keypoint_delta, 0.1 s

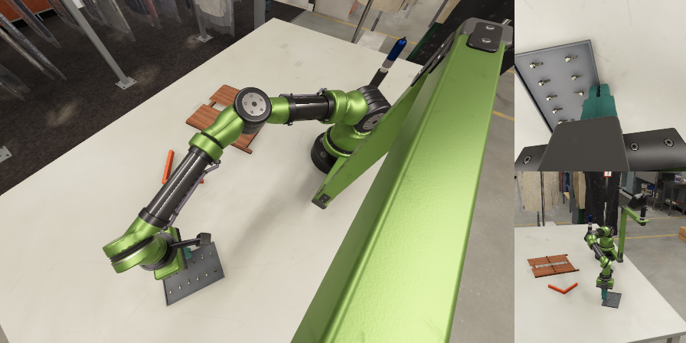R -195 512 24, 0 100 0, -41 0 91, 3. Camera 528, 0 88 48, 100 0 0

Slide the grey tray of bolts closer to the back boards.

R507499516500500506504500498
